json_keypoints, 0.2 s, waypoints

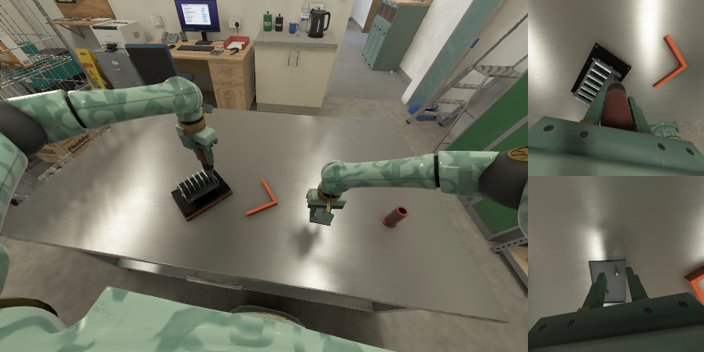R 472 -127 53, 0 0 -100, -15 99 0, 34. L 516 278 217, 0 1 -100, -34 -94 -1, 37. Base. Head 10 50. Camera 136 14 627, 63 11 -77, 17 -98 0
{"right": {"points": [471.9, -127.0, 173.5, 475.5, -153.8, 53.4, 467.5, -99.9, 53.6]}, "left": {"points": [516.3, 277.6, 337.5, 506.7, 251.5, 217.3, 526.3, 305.1, 217.7]}, "base": [0.0, 0.0, 0.000], "head": [0.174, 0.871]}

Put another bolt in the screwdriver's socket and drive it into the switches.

{"right": {"points": [471.8, -127.2, 173.6, 475.4, -153.9, 53.5, 467.4, -100.0, 53.7]}, "left": {"points": [515.8, 276.6, 332.9, 508.1, 255.1, 212.8, 524.2, 299.3, 213.1]}}
